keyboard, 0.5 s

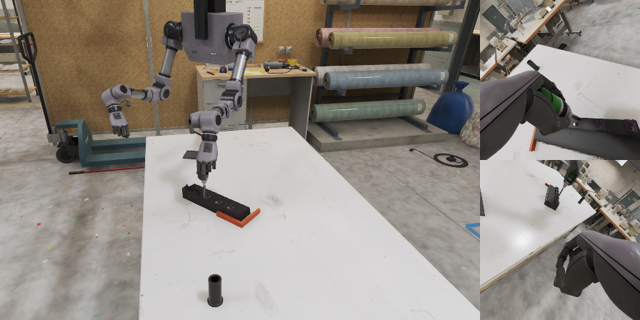R -584 688 1595, 0 100 1, 53 1 -85, 0, tips 16 41 108, 21 50 109, 5 44 70, -11 41 62, -27 38 56. L -136 667 1188, -1 100 8, 11 -8 99, 28, tips 15 -25 124, 22 -67 125, 5 -68 125, -12 -43 56, -28 -40 51. Base. Camera 831, 1 45 89, 100 -2 0

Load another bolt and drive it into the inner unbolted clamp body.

L> a10 r2 w5 k3 l6 x15 thumb 0 1 1
